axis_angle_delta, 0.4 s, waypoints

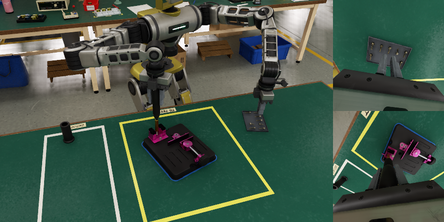R 349 -298 210, 0 0 -100, 82 58 -1, 34. L 521 155 65, 0 1 -100, 79 -61 -1, 12. Base. Camera 1107 -809 841, -64 48 -60, 60 80 0

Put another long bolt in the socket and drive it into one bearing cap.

right position: -0.1 0.0 -0.5; rotation: 0.77 -0.63 -0.09 0.1; gripper: 2.4
left position: 0.0 0.0 0.0
base: 0.0 0.0 0.0
